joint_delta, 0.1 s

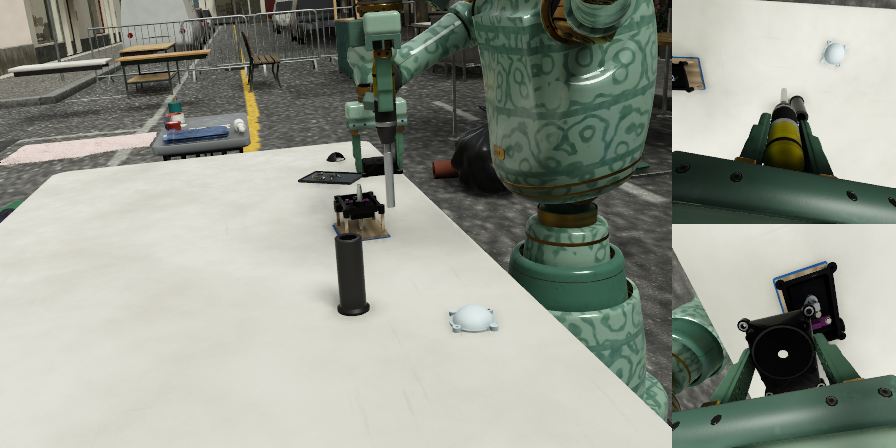R joints 74 -6 -69 85 113 -139 -133, 433 91 127, 0 0 -100, 100 -5 0, 67. L joints 128 68 -105 97 144 -123 61, 481 409 291, 1 0 -100, 18 98 0, 31. Torso joints 269. Base. Camera 680 1366 428, -11 -95 -31, -99 14 -8

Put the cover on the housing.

R487498505497489495458490 L501500500500501499500490
